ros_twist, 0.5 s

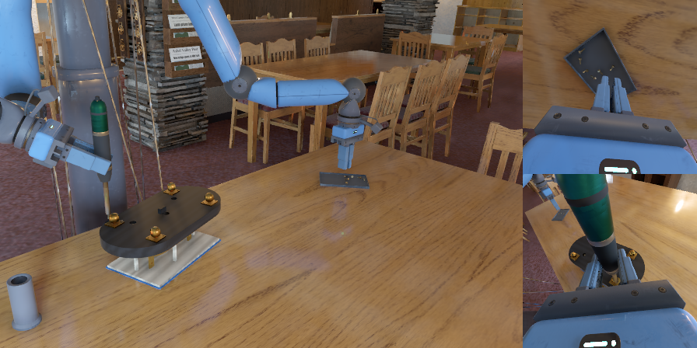R 436 -145 238, 38 80 -46, 91 -42 0, 30. L 365 597 62, 1 -1 -100, 13 -99 1, 9. Base. Camera 1291 -403 573, -74 55 -38, 58 81 3

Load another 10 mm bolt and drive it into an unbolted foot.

right_twist: {linear: {x: 0.000, y: 0.001, z: -0.001}, angular: {x: 0.02, y: 0.00, z: 0.00}}
right_gripper: {position: 0.000}
left_twist: {linear: {x: 0.000, y: 0.000, z: 0.000}, angular: {x: 0.00, y: 0.00, z: 0.00}}
left_gripper: {position: 0.010}
cmd_vel: {linear: {x: 0.000, y: 0.000}, angular: {z: 0.000}}
